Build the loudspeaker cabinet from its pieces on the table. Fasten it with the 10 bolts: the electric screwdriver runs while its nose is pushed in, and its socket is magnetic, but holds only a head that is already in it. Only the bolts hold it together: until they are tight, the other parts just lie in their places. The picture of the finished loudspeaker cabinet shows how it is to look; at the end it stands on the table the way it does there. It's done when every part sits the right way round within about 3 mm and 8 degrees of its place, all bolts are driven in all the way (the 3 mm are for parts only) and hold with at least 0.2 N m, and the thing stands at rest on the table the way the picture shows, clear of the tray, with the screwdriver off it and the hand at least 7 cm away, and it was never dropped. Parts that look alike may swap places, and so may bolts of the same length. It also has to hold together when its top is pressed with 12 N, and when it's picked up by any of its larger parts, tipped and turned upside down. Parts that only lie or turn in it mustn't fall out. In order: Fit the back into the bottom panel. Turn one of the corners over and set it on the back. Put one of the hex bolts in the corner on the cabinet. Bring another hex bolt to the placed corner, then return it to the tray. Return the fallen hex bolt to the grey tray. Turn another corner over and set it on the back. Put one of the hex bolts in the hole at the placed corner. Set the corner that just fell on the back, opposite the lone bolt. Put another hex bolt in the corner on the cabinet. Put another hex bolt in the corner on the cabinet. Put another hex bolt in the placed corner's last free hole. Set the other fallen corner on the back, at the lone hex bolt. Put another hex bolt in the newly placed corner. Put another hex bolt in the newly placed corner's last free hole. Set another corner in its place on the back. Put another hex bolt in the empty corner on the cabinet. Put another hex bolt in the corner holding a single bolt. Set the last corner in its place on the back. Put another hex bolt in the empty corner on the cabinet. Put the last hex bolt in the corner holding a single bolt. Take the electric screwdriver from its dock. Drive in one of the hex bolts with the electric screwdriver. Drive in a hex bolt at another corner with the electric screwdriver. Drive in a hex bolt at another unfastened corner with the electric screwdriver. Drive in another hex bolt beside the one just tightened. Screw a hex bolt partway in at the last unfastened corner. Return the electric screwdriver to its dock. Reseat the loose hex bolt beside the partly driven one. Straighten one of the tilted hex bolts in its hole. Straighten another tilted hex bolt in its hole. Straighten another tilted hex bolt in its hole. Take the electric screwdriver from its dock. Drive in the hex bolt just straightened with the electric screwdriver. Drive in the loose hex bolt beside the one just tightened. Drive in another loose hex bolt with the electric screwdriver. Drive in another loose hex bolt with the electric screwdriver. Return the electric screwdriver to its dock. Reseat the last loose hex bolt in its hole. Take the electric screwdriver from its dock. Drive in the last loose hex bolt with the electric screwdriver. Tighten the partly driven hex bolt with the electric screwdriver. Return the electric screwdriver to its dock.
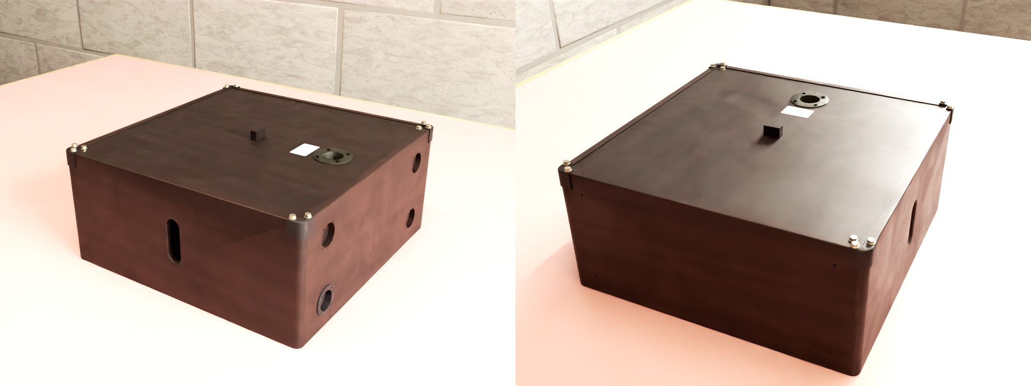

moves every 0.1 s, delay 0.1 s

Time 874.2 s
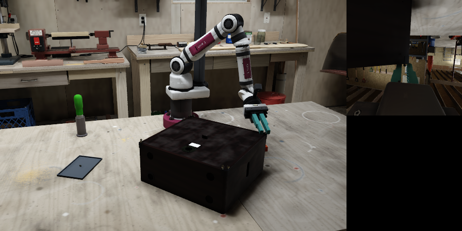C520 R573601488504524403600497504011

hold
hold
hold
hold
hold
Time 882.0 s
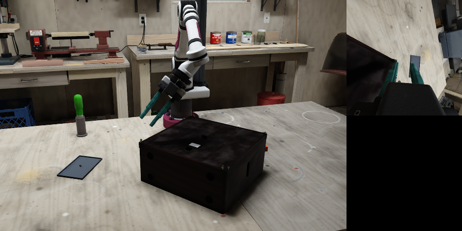C520 R474586473438577482422443526027

R467507508488534489500
R467510510488535490500
R468511511489535490500
R468512510489535490500
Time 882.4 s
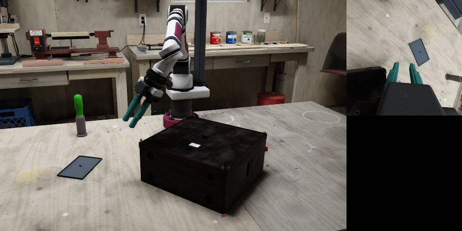C520 R459589476448586498440465572024

R469515510489535491500
R469517510490535492500
R470517511490536493500
R470520511490536493500
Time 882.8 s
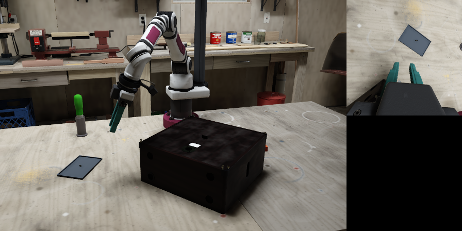C520 R445596481463593508483485597024

R469523511491536493500
R468526511492536494500
R468530511492536494500
R469534511492535495500
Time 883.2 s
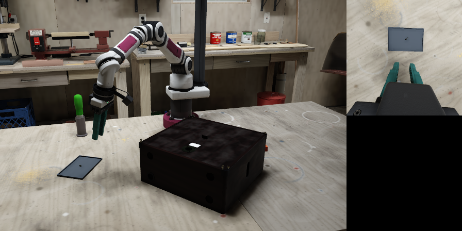C520 R432605486479597512537496593024

R470538510493534495500
R473540509494530496500
R478540507495524497500
R484535506496517498500
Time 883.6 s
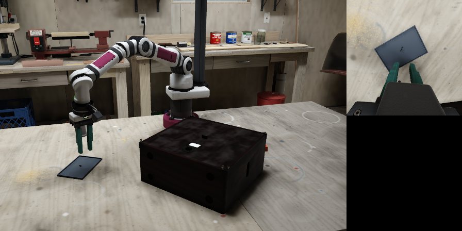C520 R419622491493599509578499563024

R490526504497511499500
R495516501498505500500
R498507500
R499501500500500501500
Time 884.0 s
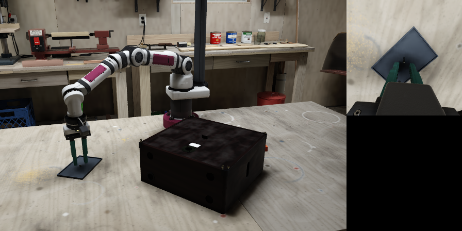C520 R415633493498600506588499547024

hold
R500500499500500500500
hold
R500500500
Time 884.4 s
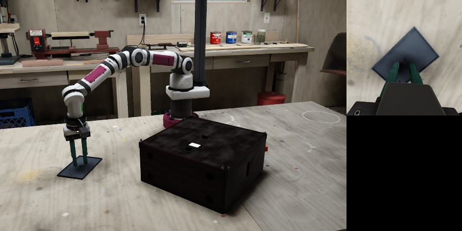C520 R414634492497600506588500547024

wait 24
R500500500500499500488
R500501501500497500500
R501502501500495500500
R501504501500494500500
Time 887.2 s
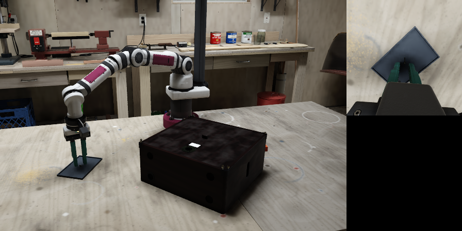C520 R414634493497600506587499549013

R501505500500494500500
R500505500
R500504500
R500504500
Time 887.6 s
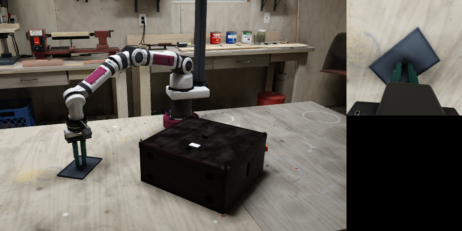C520 R415636493497600506583499555012

R500503500
R500503500
R500500500
hold
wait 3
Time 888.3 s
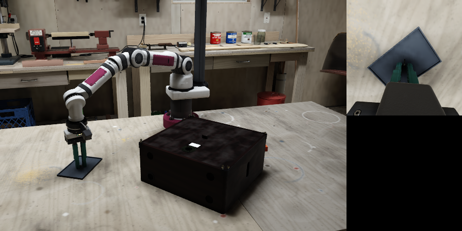C520 R415637493497600506583499555012

hold
R500500500500500500488
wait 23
R500499500
R500496501
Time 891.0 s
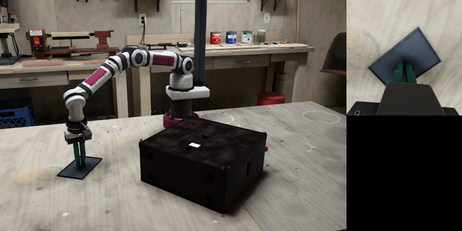C520 R415637493497600506583499555006

R500492501
R499487501
R501481499500498500500
R504476497500496501500
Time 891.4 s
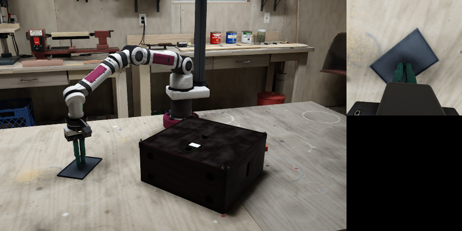C520 R414633493497600506583500555006

R509471493501491502500
R515467488502485503500
R521466484502478504500
R527467482503472505500
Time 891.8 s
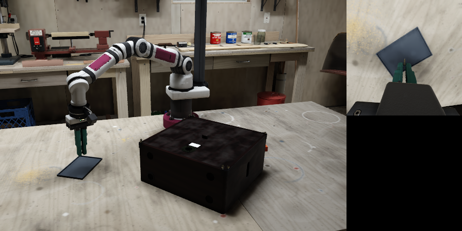C520 R418621490493600506575502566006

R531469480504468505500
R534470479505466506500
R536473480505465507500
R537477481506464507500
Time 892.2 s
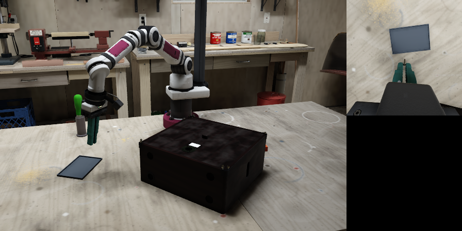C520 R431607481481598505537503593006

R537481483507464507500
R539484484507464507500
R541486485507464508500
R542487485508464509500
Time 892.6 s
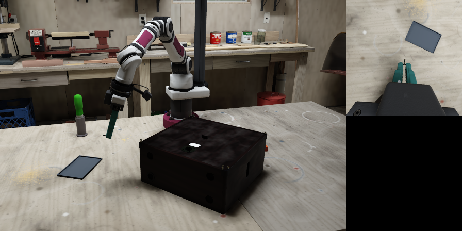C520 R448598474468595500483495598006

R541488487509465509500
R540489490509466509500
R540490491509466510500
R542492492510466511500
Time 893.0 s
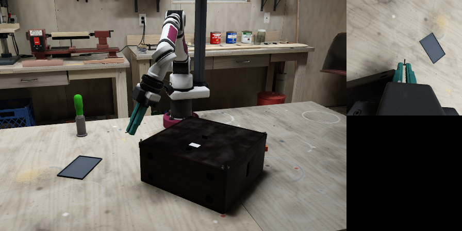C520 R465593468457590491437477575006

R542494493510466512500
R542494495510466512500
R542496497510467513500
R542499499511468514500
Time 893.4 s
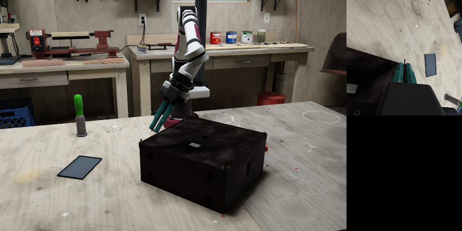C520 R484589465449583479416455530006

R542500500511468515500
R540500501511468516500
R539501501511469517500
R540501502511470518500
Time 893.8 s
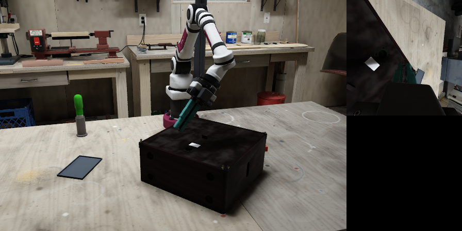C520 R502589465443575465426435481006

R542501504511470519500
R543502506511470519500
R543503508511471520500
R542503509510472522500
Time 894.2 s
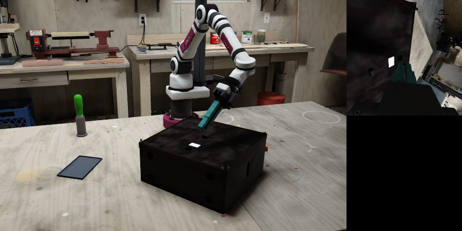C520 R520590467443565450465426443006

R542504510509472523500
R542505512509473523500
R543504514509474525500
R543503515508474526500
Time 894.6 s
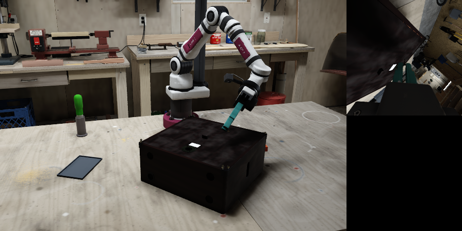C520 R539591472446554435518432429006

R541504517507475526500
R540505519507476527500
R539506521506477528500
R537508522504478529500
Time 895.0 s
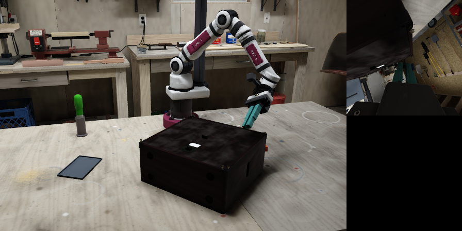C520 R557593479454541421567458439006

R532508522503481526500
R526508519503485521500
R518506513502490514500
R509504507501495507500
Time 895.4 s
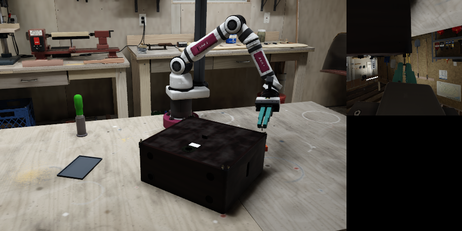C520 R571596489465530411592492461006

R503502503500498502500
hold
hold
hold
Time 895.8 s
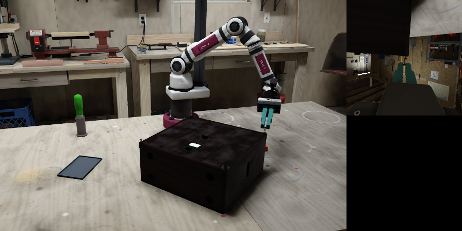C520 R573597491467528410594498465006

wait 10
R500502500
R499503501
R499503502
R499502502
